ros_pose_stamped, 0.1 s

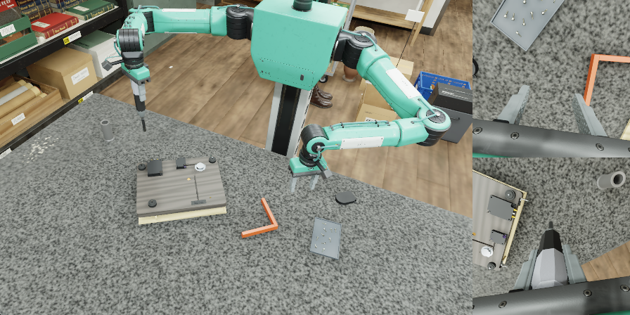R 543 -431 1054, 0 0 -100, -38 -93 0, 32. L 561 222 902, 4 3 -100, 59 -81 0, 62. Base. Camera 1359 272 1751, -67 -25 -69, -40 91 6
right_pose: {position: {x: 0.5430, y: -0.4313, z: 1.0539}, orientation: {x: 0.981, y: -0.192, z: 0.000, w: 0.001}}
right_gripper: {position: 0.0323}
left_pose: {position: {x: 0.5609, y: 0.2218, z: 0.9019}, orientation: {x: -0.950, y: -0.312, z: -0.023, w: 0.008}}
left_gripper: {position: 0.0623}
base: {forward: 0.0000, left: 0.0000, turn_left: 0.000}

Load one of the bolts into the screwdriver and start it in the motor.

right_pose: {position: {x: 0.5418, y: -0.4206, z: 1.0546}, orientation: {x: 0.982, y: -0.188, z: 0.000, w: 0.000}}
right_gripper: {position: 0.0221}
left_pose: {position: {x: 0.5635, y: 0.2283, z: 0.8973}, orientation: {x: -0.947, y: -0.320, z: -0.022, w: 0.009}}
left_gripper: {position: 0.0563}
base: {forward: 0.0000, left: 0.0001, turn_left: 0.000}
